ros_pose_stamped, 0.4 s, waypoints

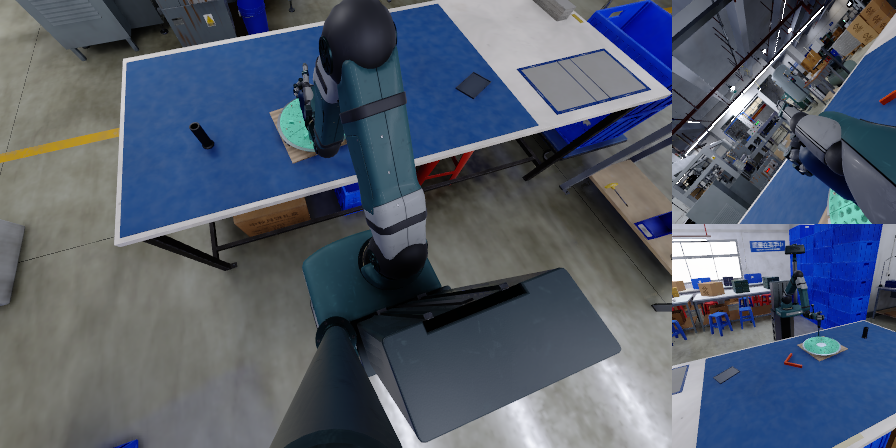R 656 87 238, 74 67 7, 67 -74 0, 0, tips 65 95 80, 22 44 77, 5 44 78. Base. Camera -7 155 733, 34 -12 -93, -33 -95 0
pose: {position: {x: 0.6558, y: 0.0867, z: 0.2385}, orientation: {x: -0.637, y: -0.245, z: -0.681, w: 0.264}}
gripper: {position: 0.0000}
thumb: {thumb_x: 0.0651, thumb_y: 0.0953, thumb_z: 0.0795}
index: {index_x: 0.0217, index_y: 0.0442, index_z: 0.0774}
middle: {middle_x: 0.0046, middle_y: 0.0441, middle_z: 0.0778}
base: {forward: 0.0000, left: 0.0000, turn_left: 0.000}

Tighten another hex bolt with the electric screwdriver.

pose: {position: {x: 0.6499, y: 0.0900, z: 0.2285}, orientation: {x: -0.637, y: -0.248, z: -0.680, w: 0.266}}
thumb: {thumb_x: 0.0635, thumb_y: 0.0958, thumb_z: 0.0796}
index: {index_x: 0.0222, index_y: 0.0442, index_z: 0.0719}
middle: {middle_x: 0.0047, middle_y: 0.0445, middle_z: 0.0712}
